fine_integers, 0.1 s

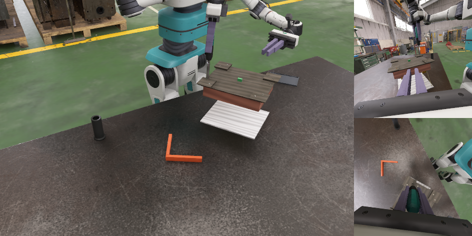R 381 -259 330, -6 -5 -100, -57 82 0, 27. L 449 70 223, 0 -99 -14, -100 0 0, 13. Base. Camera 1045 -1125 802, -56 58 -59, 72 69 0
38138,-25851,32962,9144,-29344,403,2679,44897,7034,22341,13057,-13115,11376,1263,0,0,0

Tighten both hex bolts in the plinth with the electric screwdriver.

38110,-25890,32850,10182,-29051,293,0,44830,6986,22256,13060,-13109,11348,1263,-3,-5,-4
